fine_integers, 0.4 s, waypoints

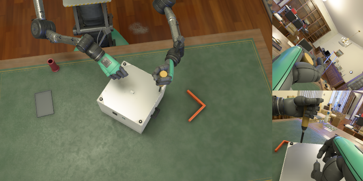R 608 161 285, 5 49 -87, 86 42 28, 2, tips 18 34 106, 18 60 108, 6 43 74, -10 40 66, -21 39 60. L 710 258 398, 25 -96 11, -96 -26 -8, 0, tips 36 -63 103, 20 -36 70, 6 -34 69, -9 -33 62, -22 -32 59. Base. Camera 1094 150 1296, -36 5 -93, 14 99 0
60820,16126,28548,-14340,-24665,-6768,236,1772,3424,10614,1810,5982,10781,634,4339,7446,-988,4028,6594,-2149,3894,5967,70979,25766,39758,12684,-10690,15167,0,3583,-6317,10252,1987,-3578,6979,557,-3441,6927,-889,-3273,6195,-2158,-3193,5887,0,0,0

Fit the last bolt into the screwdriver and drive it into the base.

60887,16220,28581,-14491,-24599,-6828,194,1776,3413,10617,1866,5933,10745,620,4404,7434,-987,4027,6603,-2132,3897,5975,70979,25766,39958,12720,-10642,15141,0,3404,-6621,10092,1986,-4377,5580,462,-4538,6127,-967,-4277,5820,-2075,-4001,4995,1,41,0
